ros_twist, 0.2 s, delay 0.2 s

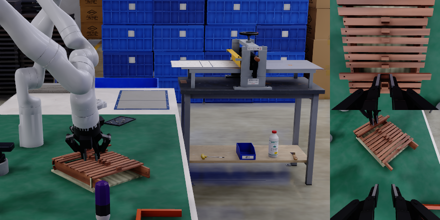R 389 -288 171, 0 50 -86, 100 0 0, 28. L 334 34 102, 0 0 -100, -74 -68 0, 17. Camera 585 -1731 669, 2 97 -24, 100 -2 0

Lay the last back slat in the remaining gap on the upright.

right_twist: {linear: {x: 0.000, y: 0.000, z: 0.000}, angular: {x: 0.00, y: 0.00, z: 0.00}}
right_gripper: {position: 0.028}
left_twist: {linear: {x: 0.000, y: 0.000, z: 0.000}, angular: {x: 0.00, y: 0.00, z: 0.00}}
left_gripper: {position: 0.011}
